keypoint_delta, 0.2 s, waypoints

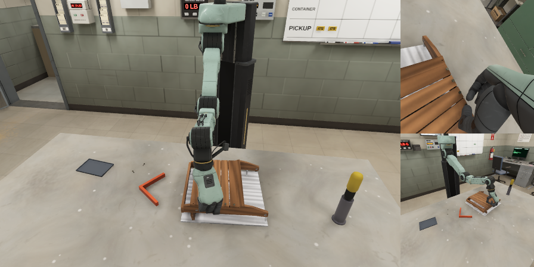R 18 683 622, -17 94 28, 32 33 -89, 3, tips 22 40 128, 24 72 130, 8 52 89, -13 48 80. Base. Camera 768, -1 53 85, 100 1 0

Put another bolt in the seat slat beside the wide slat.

R498487503498499504501502496t500499500i500500500m500500500r500500500 B500500500
